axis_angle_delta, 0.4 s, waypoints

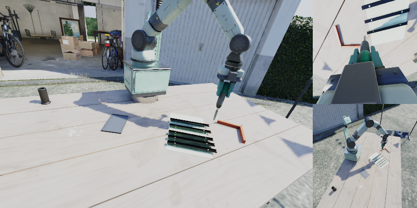R 450 213 210, 1 0 -100, -61 -79 -1, 34. Camera 861 -373 451, -77 43 -47, 43 90 11

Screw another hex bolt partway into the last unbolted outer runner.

position: -2.4 -4.0 -1.8; rotation: -0.08 0.11 0.99 2.9; gripper: 0.0
